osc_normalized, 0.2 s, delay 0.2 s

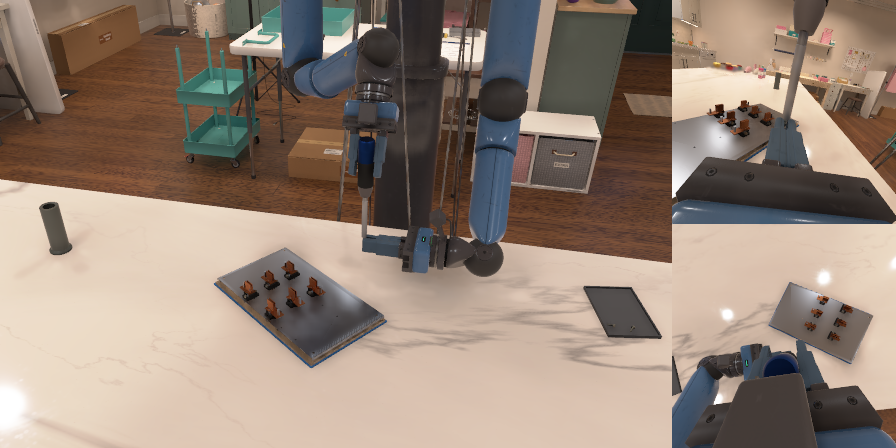R 391 -17 261, 52 1 -85, 0 -100 -1, 35. L 379 -8 94, 1 -100 -1, -100 -1 0, 3. Camera 1369 166 747, -83 -20 -52, -24 97 0

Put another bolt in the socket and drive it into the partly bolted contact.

[0.000, 0.000, 0.000, 0.000, 0.000, 0.000, 0.99, 0.000, 0.000, 0.000, 0.000, 0.000, 0.000, 0.89]
